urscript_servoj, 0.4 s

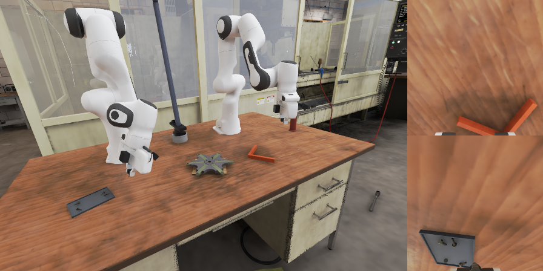R joints 20 3 -16 160 -54 29 -55, 402 -359 86, 1 -41 -91, 95 30 -12, 8. L joints -14 -5 8 152 1 33 -126, 480 401 170, 0 0 -100, 87 -49 0, 30. Camera 1143 -393 473, -84 42 -35, 47 88 -6
servoj([0.3472, 0.0451, -0.2788, 2.7981, -0.9457, 0.5101, -0.9540]) # right
rq_move(228) # right
servoj([-0.2385, -0.0832, 0.1441, 2.6522, 0.0200, 0.5719, -2.1952]) # left
rq_move(158) # left

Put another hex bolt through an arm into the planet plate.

servoj([0.4113, 0.0432, -0.1182, 2.7476, -0.2024, 0.5048, -1.5380]) # right
rq_move(255) # right
